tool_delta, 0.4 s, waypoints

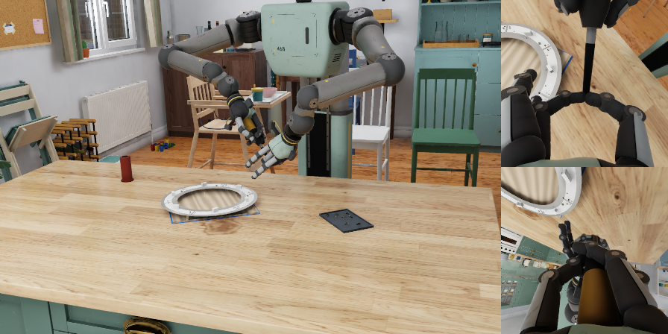R -4 443 1824, 36 67 -64, 68 28 68, 21, tips 0 -3 143, 23 -8 141, 0 36 147, -23 -9 141. L 49 523 1777, -39 73 56, 82 0 58, 0, tips 0 9 129, 23 -78 145, 0 -5 131, -23 -78 145. Base. Camera 622, -1 28 96, 100 4 0

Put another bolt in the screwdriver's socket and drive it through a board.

R500500500500500500485t500517490i500500500m500472492r500500501 L500500500500500500502t500504500i500499499m500496500r500499500 B500500500
